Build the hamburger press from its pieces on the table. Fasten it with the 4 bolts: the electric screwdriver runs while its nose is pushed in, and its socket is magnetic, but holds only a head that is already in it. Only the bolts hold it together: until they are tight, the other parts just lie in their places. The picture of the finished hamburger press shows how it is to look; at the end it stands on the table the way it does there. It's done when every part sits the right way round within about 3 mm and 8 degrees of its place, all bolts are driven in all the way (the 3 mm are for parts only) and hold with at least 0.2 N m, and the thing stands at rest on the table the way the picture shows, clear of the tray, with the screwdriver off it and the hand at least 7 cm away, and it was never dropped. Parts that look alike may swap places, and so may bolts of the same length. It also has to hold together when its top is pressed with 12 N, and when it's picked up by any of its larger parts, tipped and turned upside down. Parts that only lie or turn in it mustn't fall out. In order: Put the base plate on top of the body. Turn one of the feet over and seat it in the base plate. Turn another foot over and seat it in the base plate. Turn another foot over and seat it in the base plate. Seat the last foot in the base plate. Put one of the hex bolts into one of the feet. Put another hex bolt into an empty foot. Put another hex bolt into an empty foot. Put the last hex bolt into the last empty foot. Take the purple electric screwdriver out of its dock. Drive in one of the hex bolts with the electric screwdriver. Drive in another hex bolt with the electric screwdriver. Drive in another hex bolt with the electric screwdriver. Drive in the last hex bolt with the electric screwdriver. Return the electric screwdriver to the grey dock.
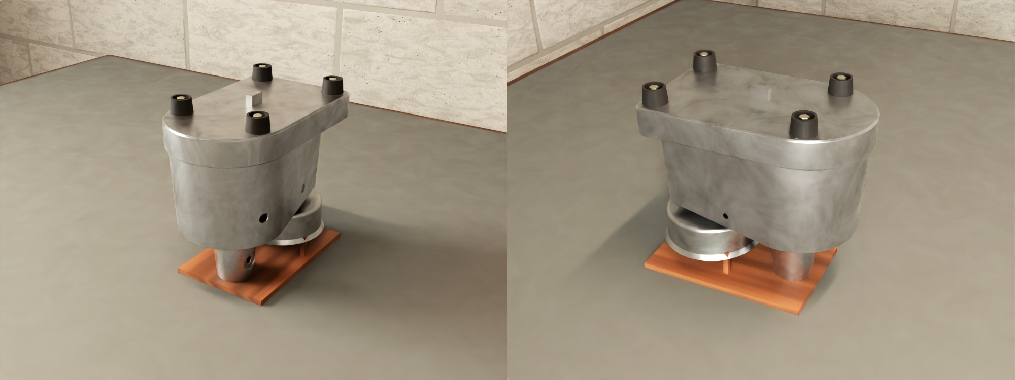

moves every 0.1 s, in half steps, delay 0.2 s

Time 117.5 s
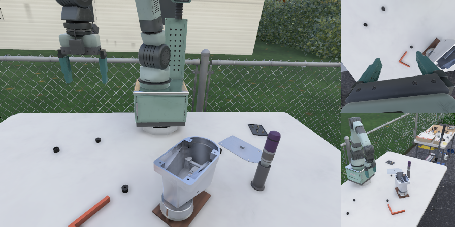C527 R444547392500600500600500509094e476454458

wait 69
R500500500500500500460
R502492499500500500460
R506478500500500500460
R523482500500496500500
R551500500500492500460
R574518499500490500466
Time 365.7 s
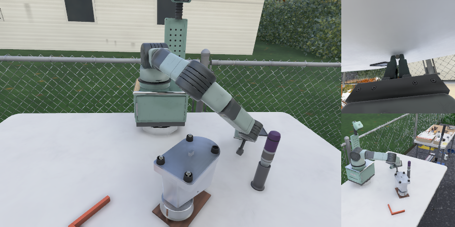C527 R601634456524564573405500531011e526545398

R474448463477500508500
R463444445470500511500
R457444435468498512500e493370528
R452444426468498512500
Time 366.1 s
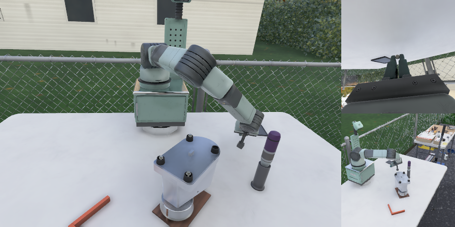C527 R598625451522571567405500532011e525530398

R447442424468500512500
R443442421470500511500
R443444419472498512500
R442448417472498512500
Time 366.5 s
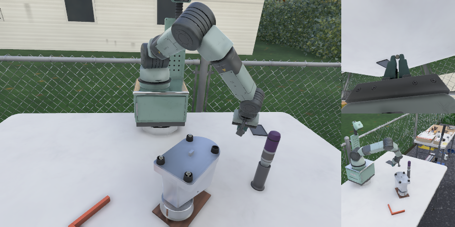C527 R587612436516587547405500532011e521504405

R441448415472498510500
R441446415474500510500
R442446417474500510500
R442452417472498512500
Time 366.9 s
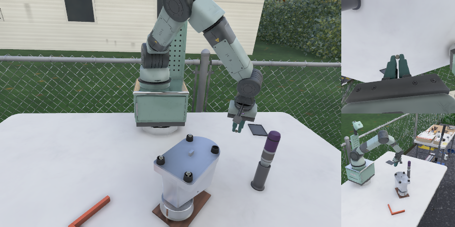C527 R575600417508596527405499531011e513486413

R444456416472498512500
R445456418472500510500
R445456418469500509500
R445458418468500512500
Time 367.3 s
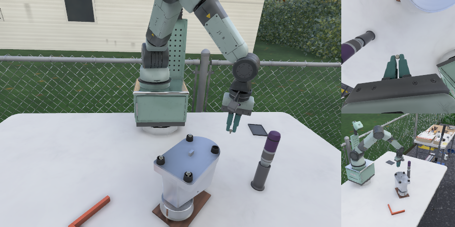C527 R562589398500600507405498531011e508476421

R448464421466500512500
R452470426464498513500
R457480435466498512500
R470496453474500510500
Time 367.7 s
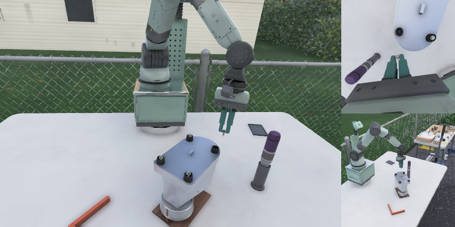C527 R549580380492598483405498531011e505469429

R483510470483500506500
R493518488492498503500
R499520496
R500514500498500501500
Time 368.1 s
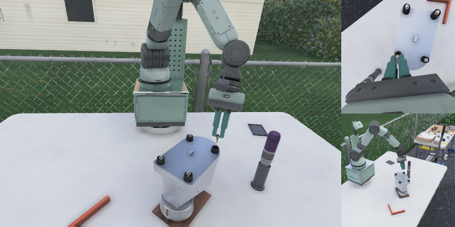C527 R542578369485592464405497531011e508468431

hold
hold
hold
hold
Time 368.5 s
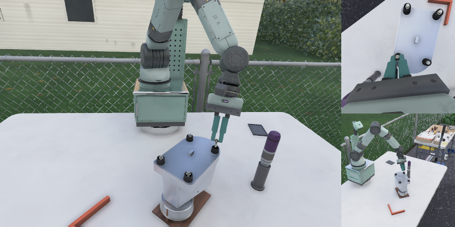C527 R542581369485591463405497531011e510469431

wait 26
R500502500498500501500
R502504499494500500500
R502506499489500500500
R500506500
R500506500497500499500
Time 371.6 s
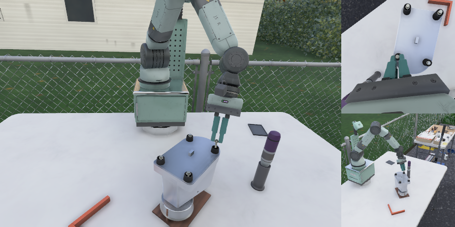C527 R542582369485591461405498531011e511469431

R500504500
R500504500
R499502498
R499502496
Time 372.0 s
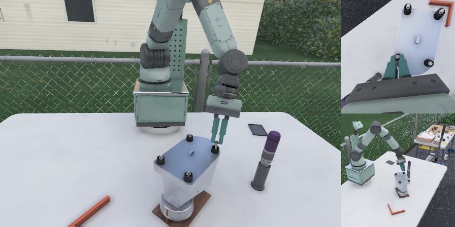C527 R542583369485589458405499531011e513469432

R498502494498500501500
R499502496494500502500
R500504500491500503500
R501504504489500504500
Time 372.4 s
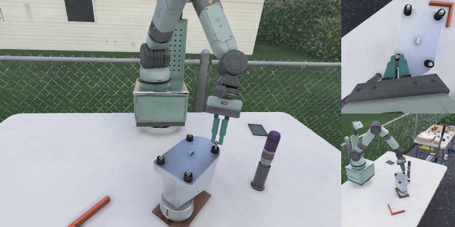C527 R542583368485589457405499531011e513469432

R501504504489500504500
R502504506492500503500
R502504506494500502500
R501506504494500502500
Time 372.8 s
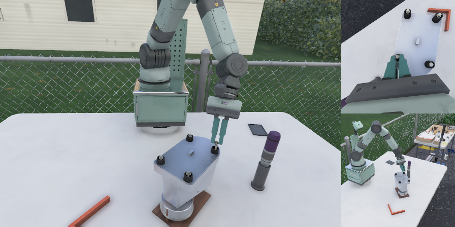C527 R542583368482584449405499531011e517469434

hold
R503506503
R501508504
R501510504
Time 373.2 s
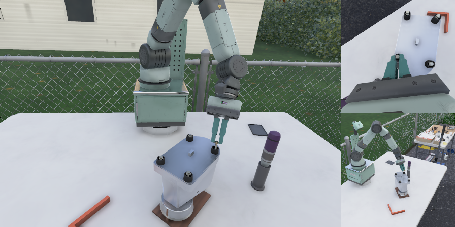C527 R542583368481582445405499531011e520469435

R501512502
R501514502
R501500502502500499500
hold
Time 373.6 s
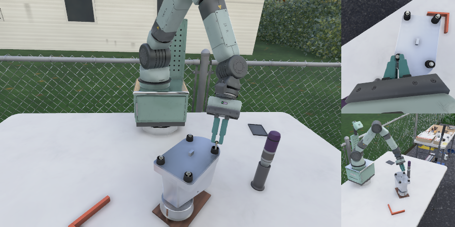C527 R542583368481581445405499531011e520470435

hold
hold
hold
hold
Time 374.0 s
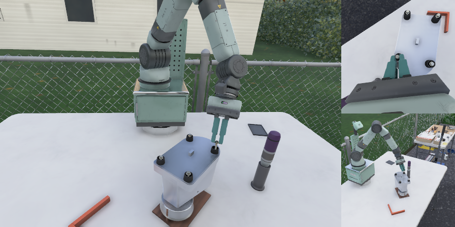C527 R542583369481582446405499532011e520469435

hold
hold
hold
hold
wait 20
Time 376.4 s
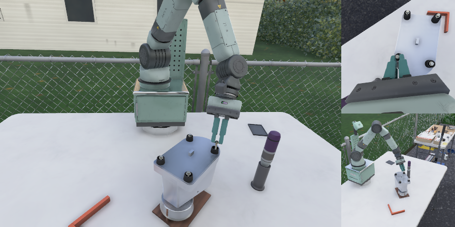C527 R542583369481582446405499532011e520469435

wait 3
R500500500502500499500
R500498500
R497496499506500498500
R495496498511500496500
R497498497515500495500
R499500496517500494500
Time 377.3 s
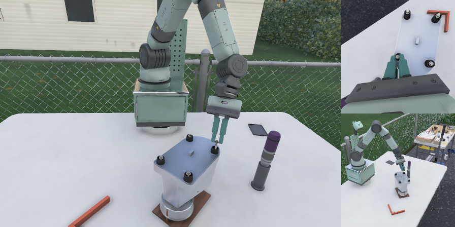C527 R542583369482583448405499532011e518469435

R499502498511500496500
R500502500
R500504500
hold
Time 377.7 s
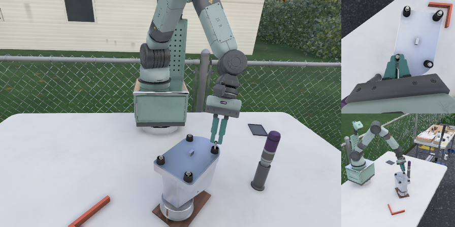C527 R542583368485589457405499532011e513469432

R499502498
R499500496
R498500494
R499500496
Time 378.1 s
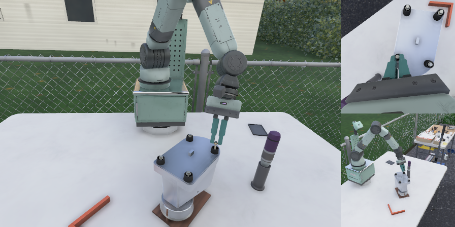C527 R542583368485589457405499531011e513469432

R499500498496500501500
R501500502492500503500
R501502504491500503500
R502502506487500505500
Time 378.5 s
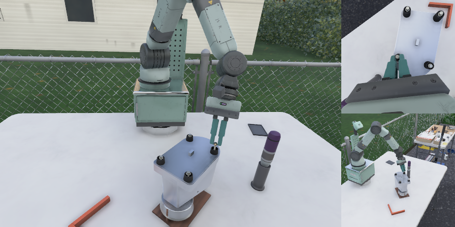C527 R541583367484588456405499531011e514469432

R501502504487500505500
R501502502489500504500
hold
R500500500498500501500
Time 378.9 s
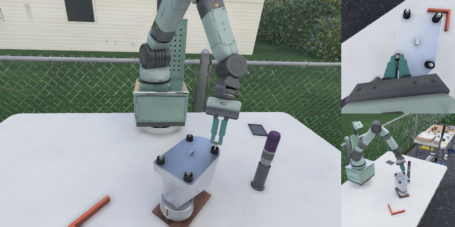C527 R542584368482584448405499531011e518469434

hold
hold
hold
hold
